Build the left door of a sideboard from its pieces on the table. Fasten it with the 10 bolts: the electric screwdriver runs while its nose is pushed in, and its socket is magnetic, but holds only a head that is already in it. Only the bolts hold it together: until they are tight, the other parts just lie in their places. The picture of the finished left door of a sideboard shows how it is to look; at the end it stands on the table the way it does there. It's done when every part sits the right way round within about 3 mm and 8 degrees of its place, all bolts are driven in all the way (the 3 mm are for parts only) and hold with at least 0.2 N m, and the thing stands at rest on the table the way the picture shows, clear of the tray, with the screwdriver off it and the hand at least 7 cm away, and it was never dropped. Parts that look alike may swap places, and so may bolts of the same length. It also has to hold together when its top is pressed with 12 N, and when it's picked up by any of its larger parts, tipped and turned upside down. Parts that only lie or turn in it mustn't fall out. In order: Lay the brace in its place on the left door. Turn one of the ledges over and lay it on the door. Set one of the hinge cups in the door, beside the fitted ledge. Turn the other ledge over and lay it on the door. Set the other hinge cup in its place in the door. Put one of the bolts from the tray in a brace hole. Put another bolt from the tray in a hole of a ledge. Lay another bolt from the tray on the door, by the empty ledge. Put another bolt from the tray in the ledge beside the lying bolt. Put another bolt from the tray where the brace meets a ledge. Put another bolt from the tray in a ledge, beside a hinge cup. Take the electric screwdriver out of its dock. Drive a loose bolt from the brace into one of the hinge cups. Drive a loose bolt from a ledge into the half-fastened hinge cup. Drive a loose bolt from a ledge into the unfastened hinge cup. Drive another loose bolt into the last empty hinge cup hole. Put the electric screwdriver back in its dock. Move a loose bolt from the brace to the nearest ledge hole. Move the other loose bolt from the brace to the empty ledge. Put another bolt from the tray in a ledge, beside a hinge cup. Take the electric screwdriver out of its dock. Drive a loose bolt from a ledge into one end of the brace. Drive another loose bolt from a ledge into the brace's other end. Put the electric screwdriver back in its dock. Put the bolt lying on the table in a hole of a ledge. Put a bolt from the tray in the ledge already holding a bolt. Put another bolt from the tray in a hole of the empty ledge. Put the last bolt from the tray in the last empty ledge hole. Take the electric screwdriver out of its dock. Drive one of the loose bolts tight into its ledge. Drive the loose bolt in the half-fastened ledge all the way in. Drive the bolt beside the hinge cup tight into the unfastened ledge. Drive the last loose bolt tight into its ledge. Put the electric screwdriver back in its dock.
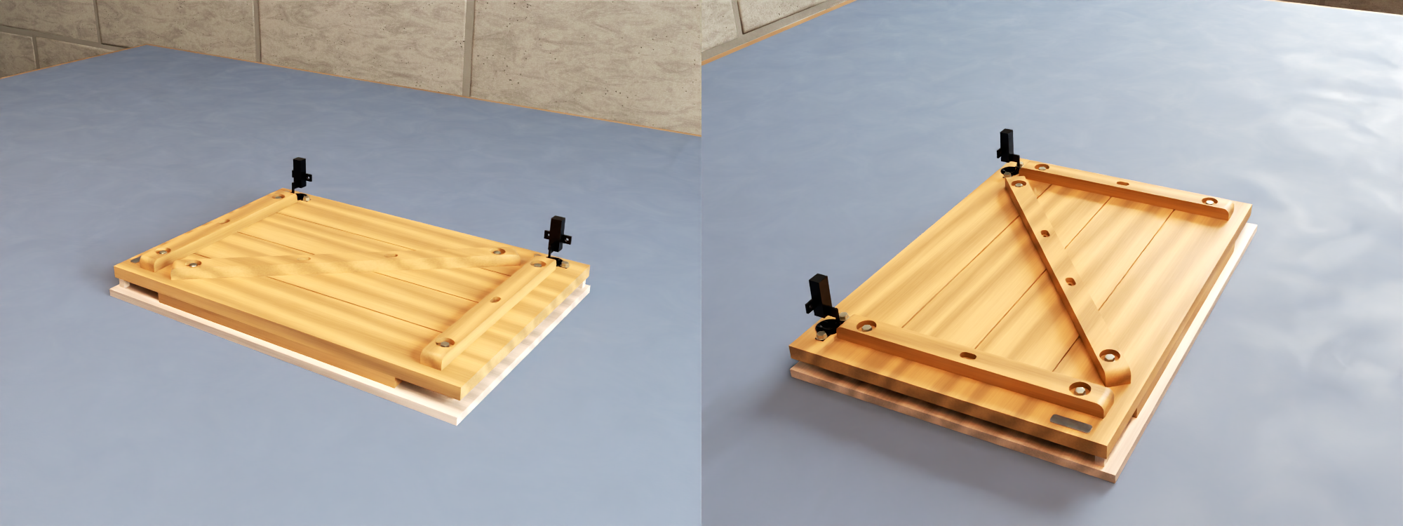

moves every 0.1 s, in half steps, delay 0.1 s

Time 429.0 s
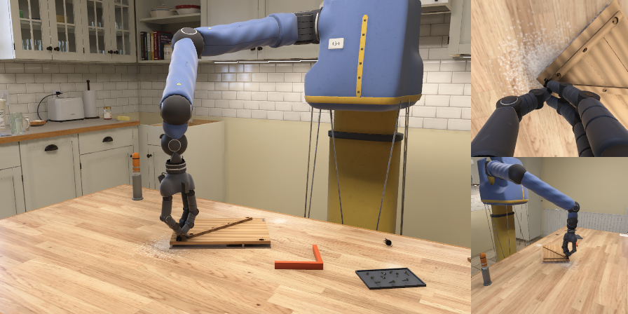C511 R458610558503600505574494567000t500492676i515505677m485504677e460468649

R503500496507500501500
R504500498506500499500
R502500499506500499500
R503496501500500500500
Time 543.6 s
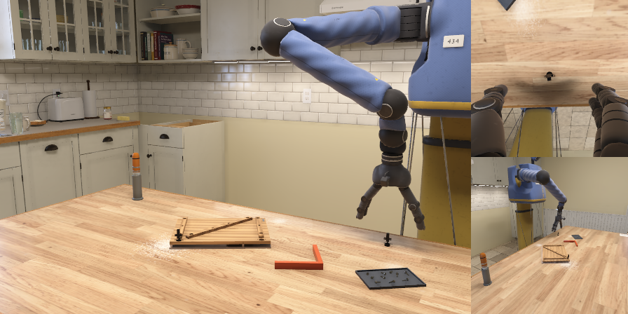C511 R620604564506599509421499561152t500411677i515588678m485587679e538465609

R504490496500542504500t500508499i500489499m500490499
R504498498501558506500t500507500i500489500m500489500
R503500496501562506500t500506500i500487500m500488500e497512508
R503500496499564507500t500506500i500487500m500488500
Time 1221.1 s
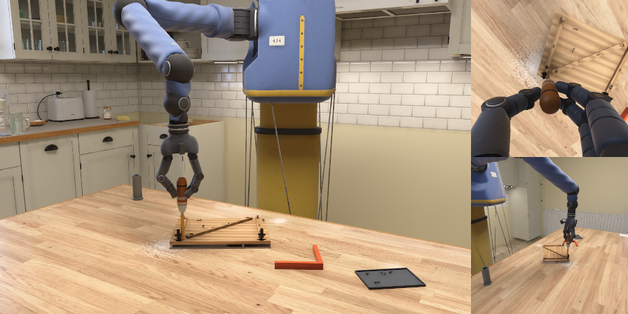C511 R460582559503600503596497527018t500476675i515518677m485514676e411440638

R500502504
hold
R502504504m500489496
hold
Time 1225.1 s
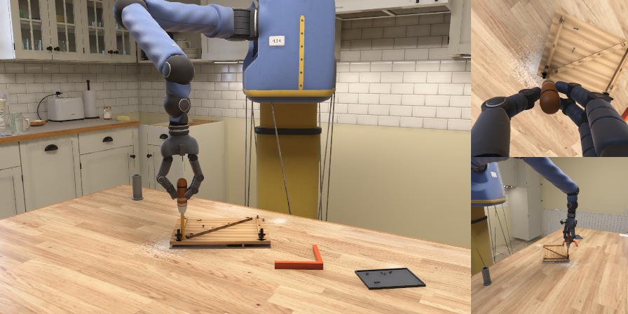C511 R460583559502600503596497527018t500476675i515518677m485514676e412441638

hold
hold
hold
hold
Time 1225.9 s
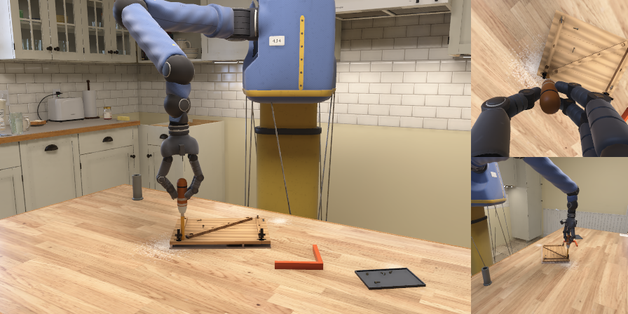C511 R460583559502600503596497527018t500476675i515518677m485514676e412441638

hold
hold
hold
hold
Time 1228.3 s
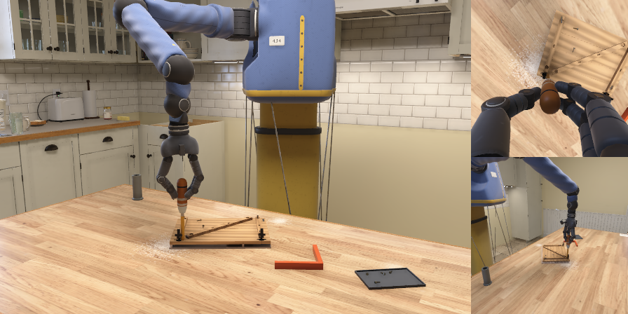C511 R460582559503600503596497527018t500476675i515518677m485514676e412440638

R502496504500484500500
R504494504500488500500
R504492504
hold
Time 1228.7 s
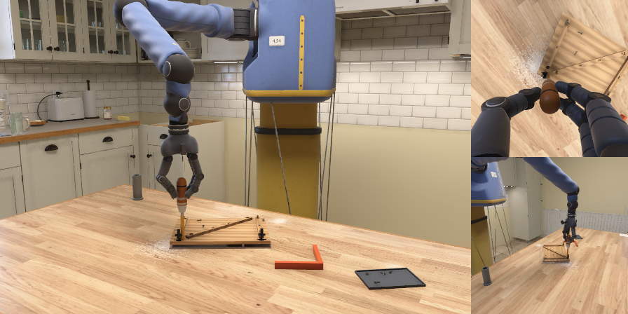C511 R460582559502600504593496537018t500476675i515518677m485514676e412439637

R502492502498506500500
R502492502498512500500
R500492502500516500500
R500492500500514500500
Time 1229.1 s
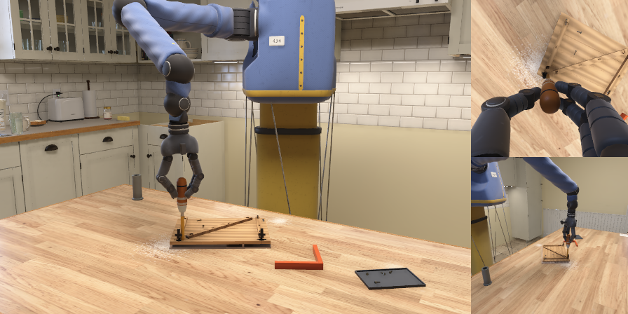C511 R460582559502600503594497534018t500476675i515519677m485514676e411440638

R504492500500504500500
R506490502500494502500
R506490502500488502500
R504496504500490500500
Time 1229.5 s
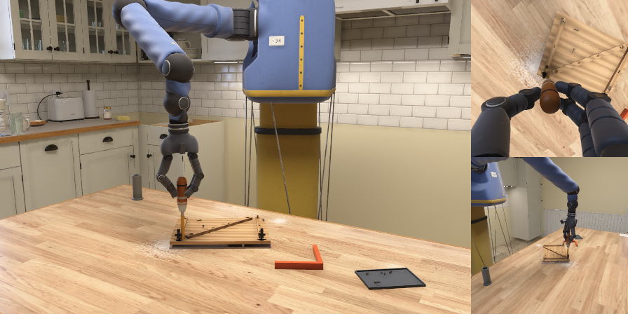C511 R460581559503600503596496529018t500476675i515519677m485514676e411440638

R500496504500498500500
R498496504500506500500e502502498
R500496502500508500500
hold
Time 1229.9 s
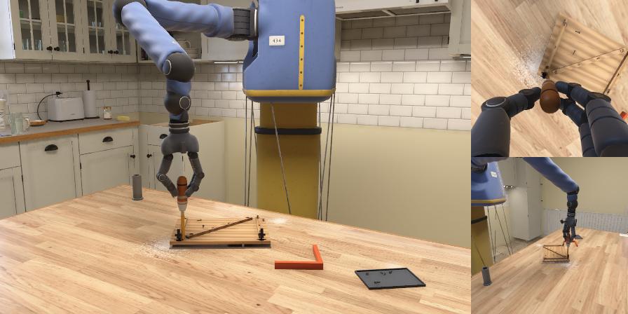C511 R460581559502600504594497533018t500476675i515519677m485514676e411439638

R504498502
hold
R502494502
hold
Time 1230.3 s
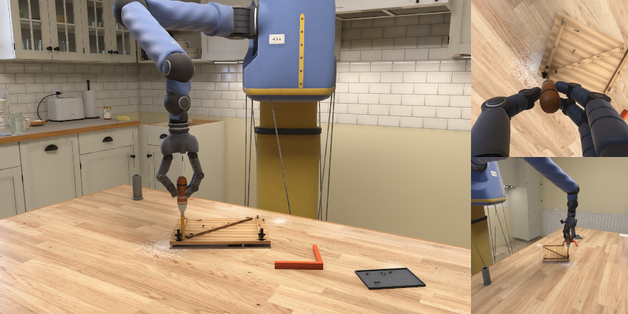C511 R460581559502600504595497530018t500476675i515519677m485514676e412439638

hold
hold
hold
hold
hold
hold
hold
hold
hold
hold
hold
hold
hold
Rm500490496
hold
Ri500479491
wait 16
R502488502
R502480504
R502466504
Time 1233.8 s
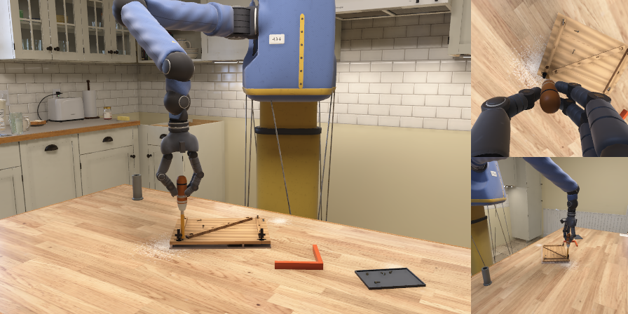C511 R460580559502600504595497530018t500476675i515519677m485514676e411439638

R502454502
R502454496
R506468492
R506480492
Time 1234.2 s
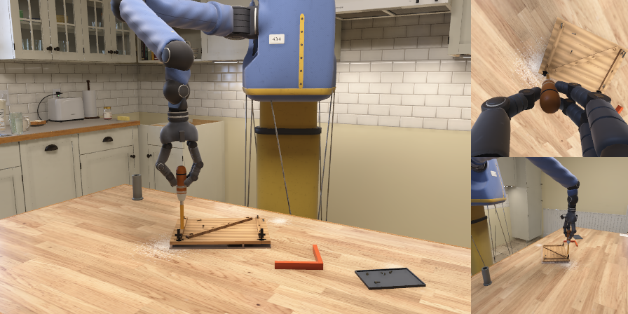C511 R460572559502600503595497530018t500476675i515519677m485514676e410435640

hold
hold
hold
hold
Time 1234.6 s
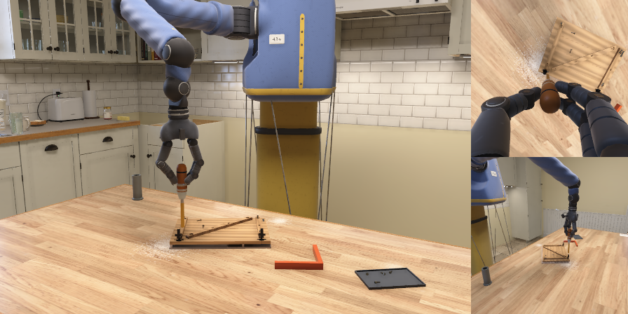C511 R460571558502600504595497530018t500476675i515519677m485514676e411434639

hold
hold
hold
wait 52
R502486502
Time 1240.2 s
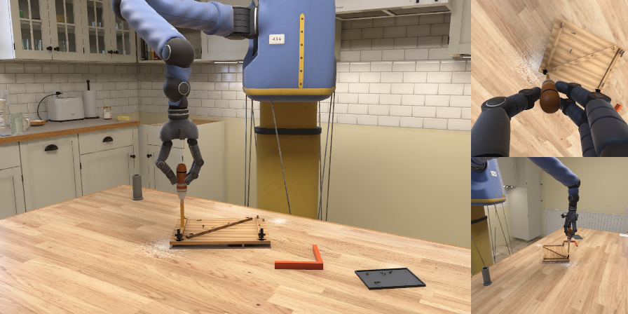C511 R460571558502600504595497530018t500476675i515519677m485514676e411434639

R504476502
R504466502
R504460502
R504462502e502482500
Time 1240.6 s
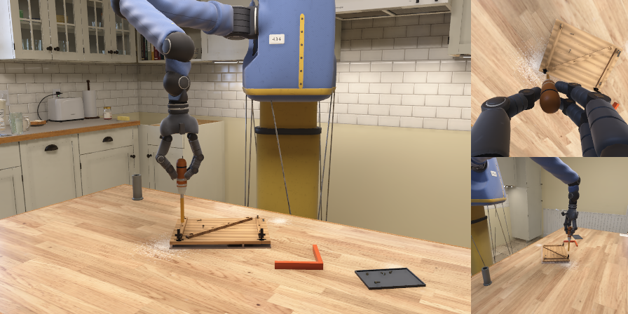C511 R461566558502600503595497530018t500476675i515519677m485514676e410432640

R504470502
R504480502
hold
R502496502
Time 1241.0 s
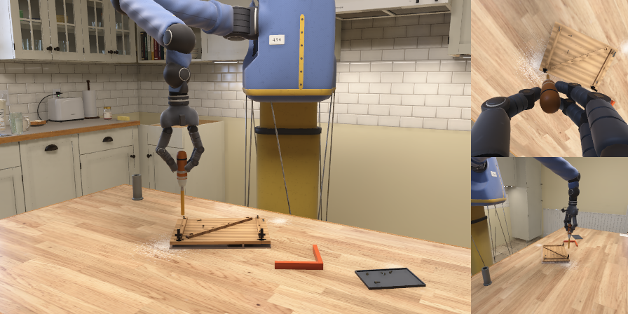C511 R461561558502600503595497530018t500476675i515519677m485514676e410428640

hold
hold
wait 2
B500502498
B500507492
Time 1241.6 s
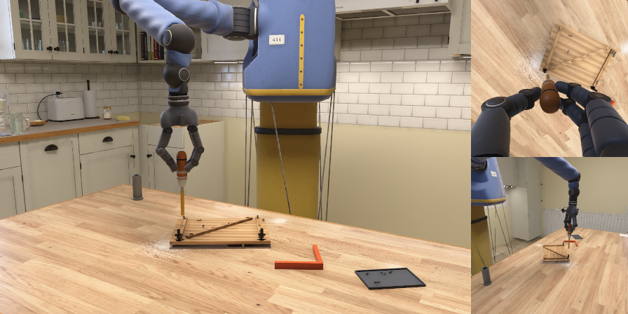C511 R461561558502600504595497530018t500476675i515519677m485514676e410428640

B500516482
B500526472
B501534463
B501541455
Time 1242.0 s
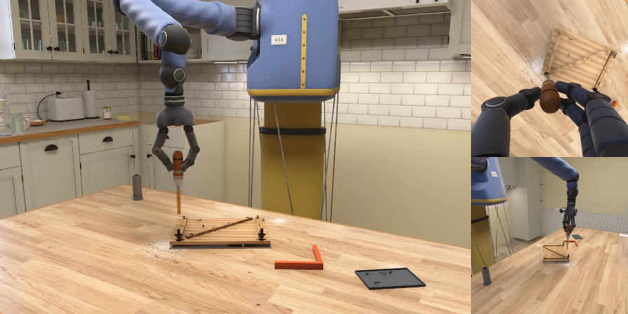C511 R457562562503600504597496525018t500476675i515519677m485514676e411428647

B502549447
B502554441
B503560434
B503564429
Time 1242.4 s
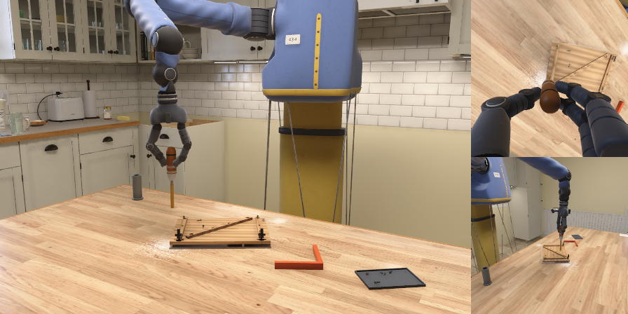C511 R450561575503600503599497512018t500476675i515519677m485514676e417428669

B503566427
B504569425
B504568425
B504567426
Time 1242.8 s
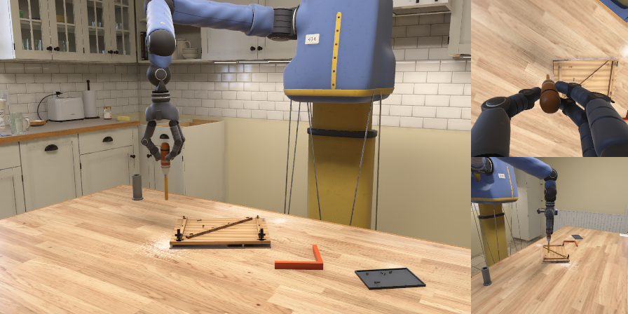C511 R441561601504600502599497487018t500476675i515518677m485514676e430428697

B503566428
B503562432
B503557437
B502551443
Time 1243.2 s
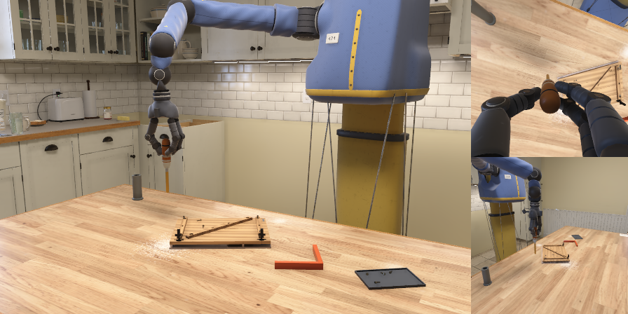C511 R439561625504600501594497466018t500476675i515518677m485514676e449428721

B501544452
B501538459
B501529468
B500521477
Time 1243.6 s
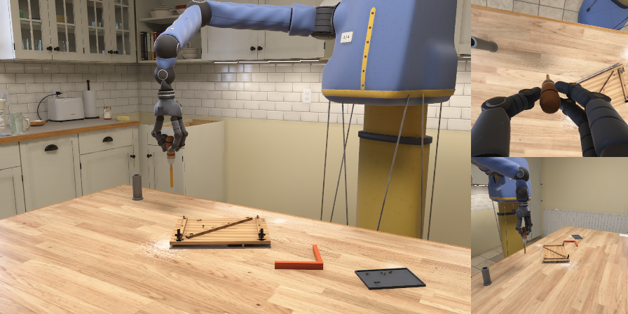C511 R440561641504600501588497452018t500476675i515518677m485514676e465428736

B500512488
hold
hold
hold
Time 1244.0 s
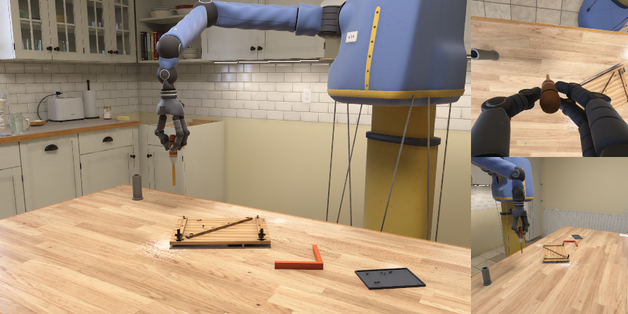C511 R441561646504600500585497448018t500476675i515518677m485514676e470428739

hold
hold
hold
hold
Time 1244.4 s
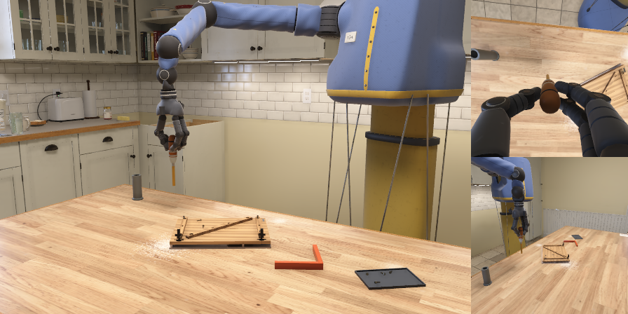C511 R441562646504600500585497448018t500476675i515518677m485514676e470428739

hold
hold
hold
hold
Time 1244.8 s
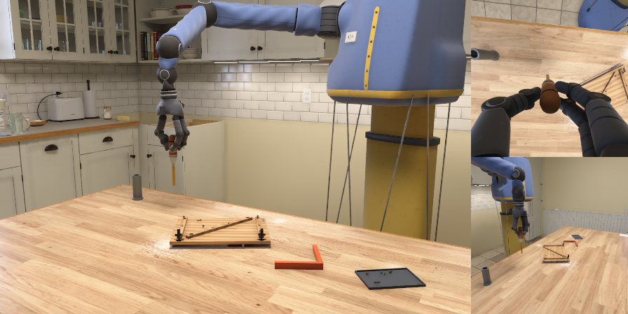C511 R441561646504600501585497448018t500476675i515518677m485514676e470428739

hold
hold
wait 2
R503496500497508500500
R503498500494520498500
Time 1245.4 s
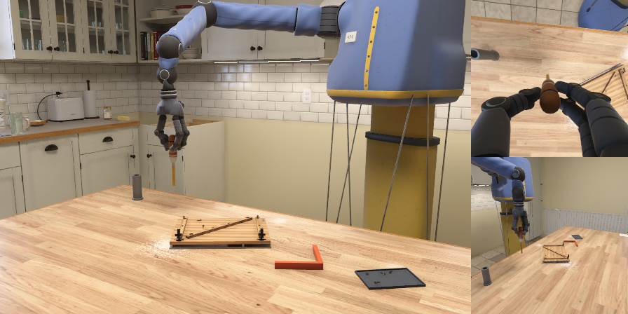C511 R441561646504600500585497447018t500476675i515518677m485514676e470428739

R500500503489534494500
R499502502485546490500
R499504502482554487500i500479490
R499506502482558485500e506544562
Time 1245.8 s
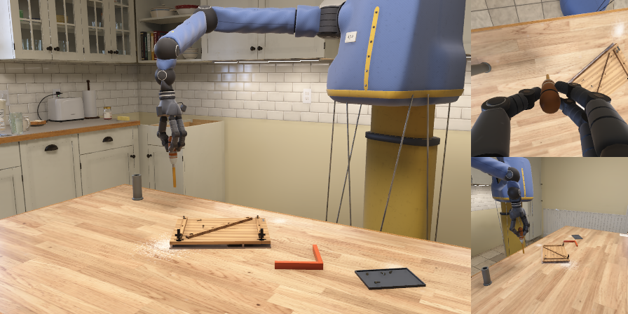C511 R441563646508599490566487426018t500476675i515518677m485514676e470433747

R499508502481560482500
R499508502483560480500i500479491
R499512502484558476500
R497512500483556473500e513550550
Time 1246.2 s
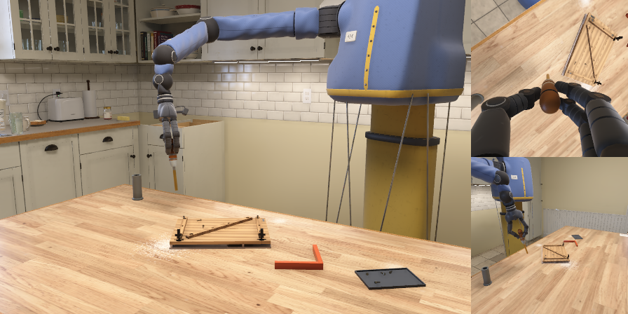C511 R440565646514595472524470408018t500476675i515518677m485514676e472443761

R497516500485556472500
R499516502486554470500
R500520503486554467500
R499520504485554464500
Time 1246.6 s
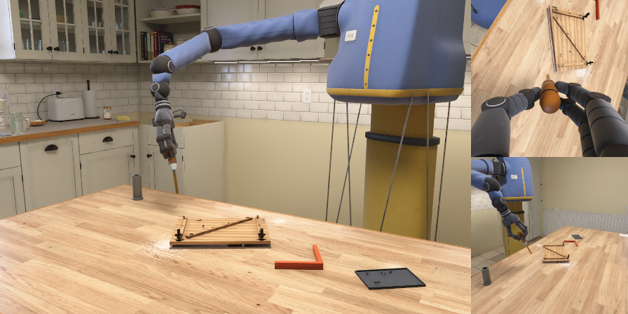C511 R439570646519588456477461411018t500476675i515518677m485514676e475453771

R499522504488550461500e517552532
R498524506489548460500
R499524504488548459500
R499526507489546457500
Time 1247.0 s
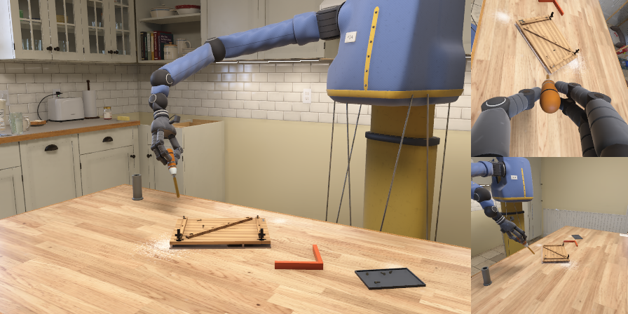C511 R439575646524577441435468431018t500476675i515518677m485514676e479465779

R501528508490542455500
R501526506490540455500
R503522503494530464500
R503518497495518478500e508530496
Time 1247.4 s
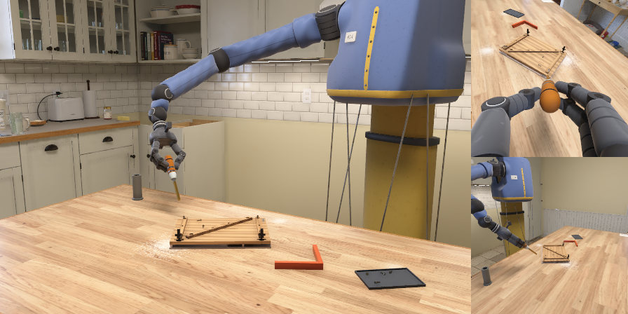C511 R438581648527565429410491457018t500476675i515518677m485514676e484477785

R506512487496510489500
R508510478498504496500
R508512478
R509518486
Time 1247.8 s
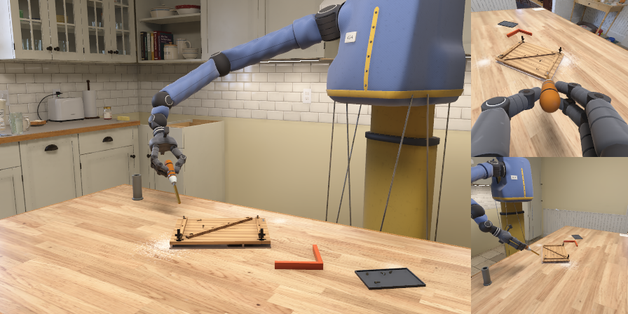C511 R439585644528561426407498463018t500476675i515518677m485514676e484482783

R507514495
R504502498
hold
hold
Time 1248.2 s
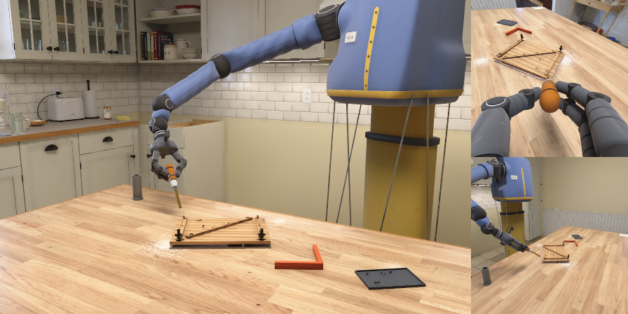C511 R439588643528561426407498463018t500476675i515518677m485514676e485484781

hold
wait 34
R503496500
R504500495497496503500
R507504488494490511500
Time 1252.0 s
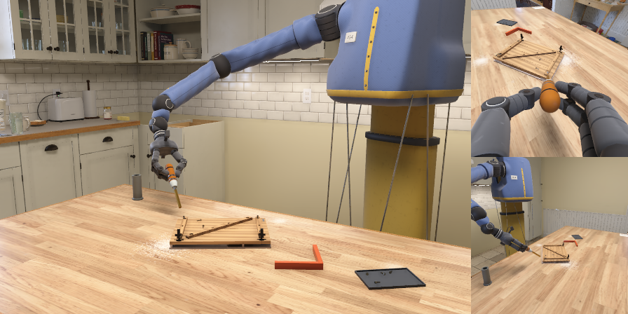C511 R439588643528561426407497463018t500476675i515518677m485514676e484484781

R509508479492484516500
R510510472491480521500
R510508472491482521500
R511504478492486516500
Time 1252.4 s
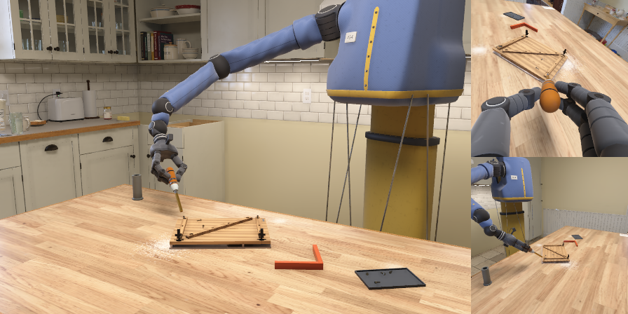C511 R441591638530560426414483452018t500476675i515518677m485514676e483485777

R508500491495492509500
hold
hold
hold
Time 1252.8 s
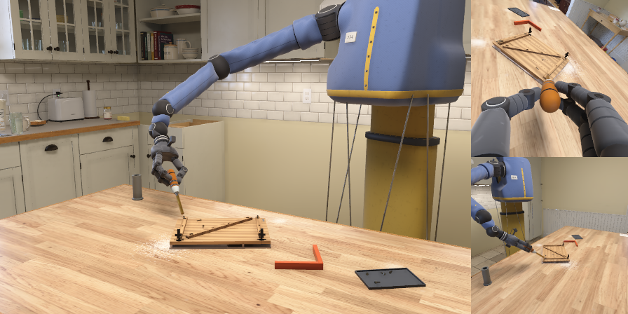C511 R442592636530560426418476448018t500476675i515518677m485514676e483485775

hold
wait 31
R505496497
R508498494
R506500492
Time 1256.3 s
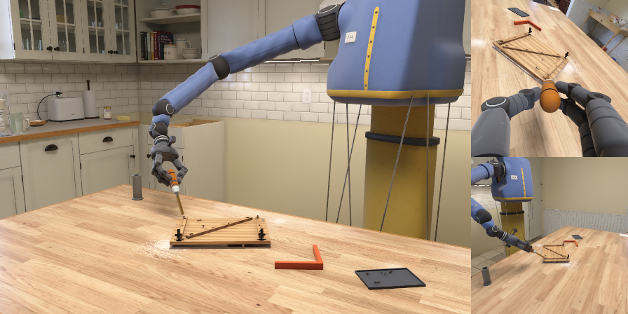C511 R442592636530560426418477448018t500476675i515518677m485514676e483485775

R506500492
R505500494
R505500497
R505498497
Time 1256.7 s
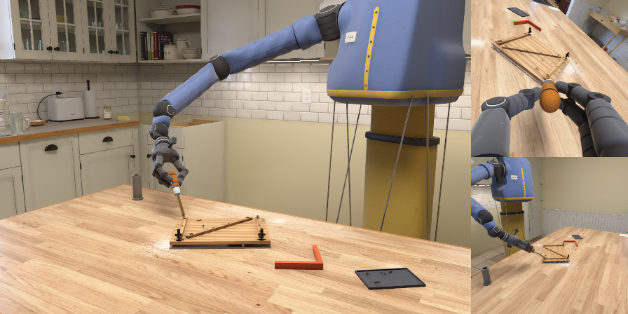C511 R443593634530560426418477448018t500476675i515518677m485514676e483486774

R505498497e496498489
R505498497
Ri500478490
R504498498
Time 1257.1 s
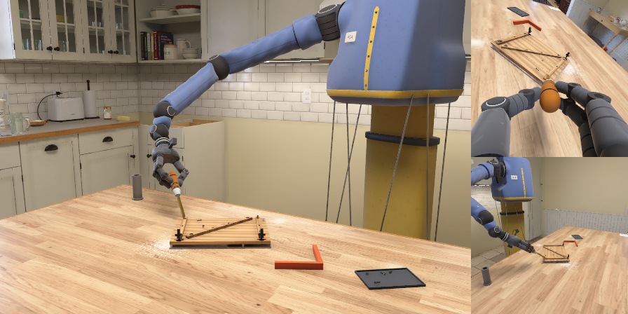C511 R443593634530560426418476448018t500476675i515518677m485514676e483486773

hold
R504498498
R504500498
R503496500
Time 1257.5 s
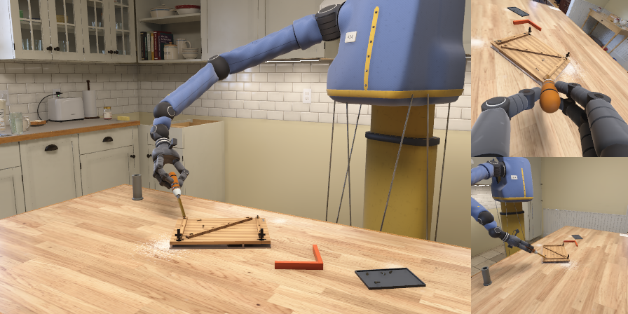C511 R443594633530560426418476448018t500476675i515518677m485514676e483486773

hold
hold
hold
hold
hold
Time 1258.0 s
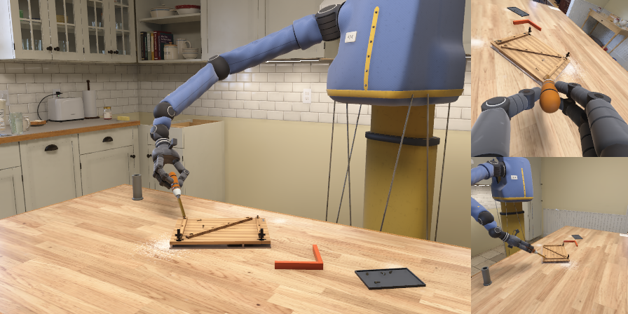C511 R443594633530560426418476448018t500476675i515518677m485514676e483486773

hold
hold
hold
hold
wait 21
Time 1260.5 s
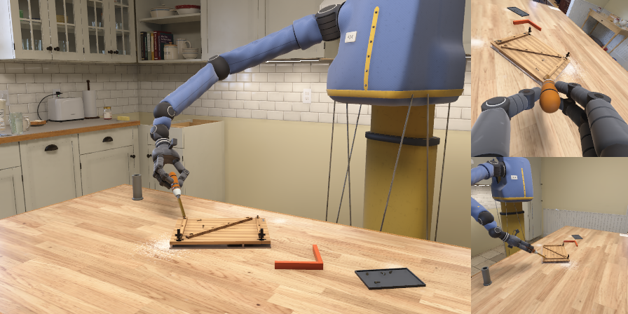C511 R443594633530560426418476448018t500476675i515518677m485514676e483486773

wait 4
R502494501
R499490507
R494484516
R491478529502500501500
R489474535
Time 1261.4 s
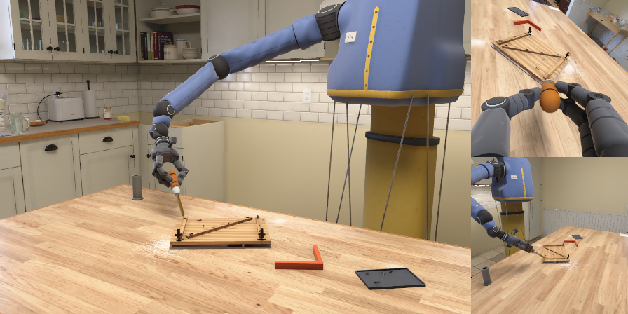C511 R442592636530560426418476448018t500476675i515518677m485513676e483485774

R487474531
R489478522502498501500
hold
R502494501500500500500
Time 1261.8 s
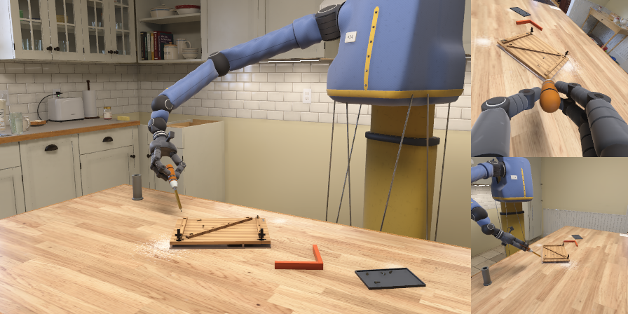C511 R439588642530561426418476448018t500476675i515518677m485513676e483482779

Rm500491497
hold
hold
hold
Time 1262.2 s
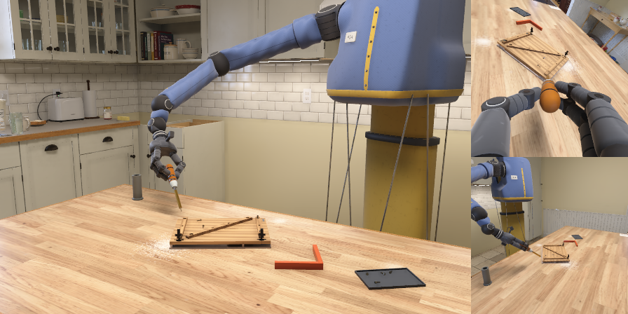C511 R439588642530561426418476448018t500476675i515518677m485514676e483481779

hold
hold
hold
hold
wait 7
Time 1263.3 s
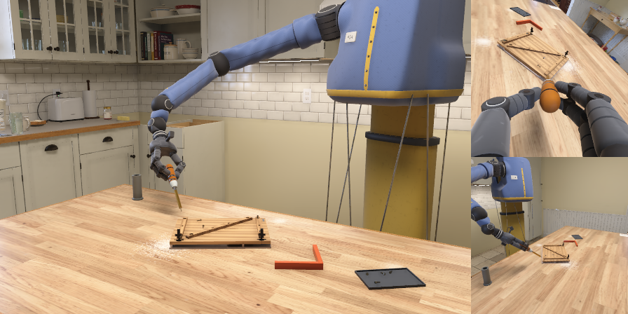C511 R439588642530561426418476448018t500476675i515518677m485514676e483481779

hold
hold
hold
hold
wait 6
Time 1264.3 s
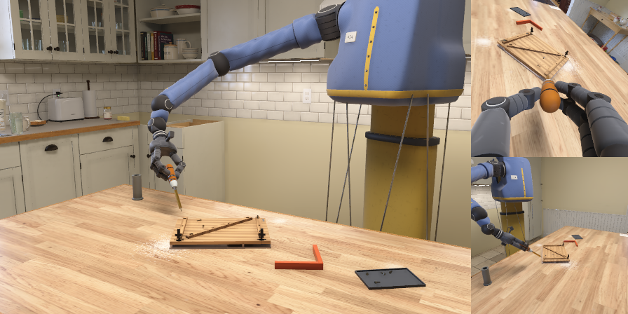C511 R439588642530561426418476448018t500476675i515518677m485514676e483481779

hold
hold
hold
hold
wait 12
